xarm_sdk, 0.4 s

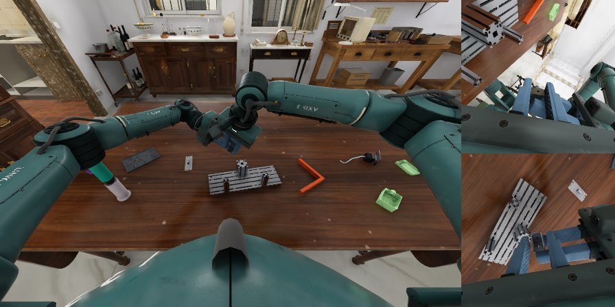R 470 -1 212, 22 21 -95, 51 81 30, 27. L 491 -5 203, -48 -81 -34, 0 -38 92, 22. Base. Head 0 45. Camera 111 0 545, 71 0 -71, 0 -100 0
right.set_servo_cartesian([469.8, -1.0, 211.6, 162.8, 4.0, 146.2])
right.set_gripper_position(209)
left.set_servo_cartesian([491.2, -4.9, 202.9, 110.0, 10.7, -26.9])
left.set_gripper_position(167)
base.move(0.0, 0.0, 0.0)
head.move(0.0, 45.1)

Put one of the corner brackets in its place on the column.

right.set_servo_cartesian([469.7, -0.9, 211.0, 162.8, 4.0, 146.2])
right.set_gripper_position(0)
left.set_servo_cartesian([491.5, -4.8, 203.0, 109.9, 10.7, -26.9])
left.set_gripper_position(0)
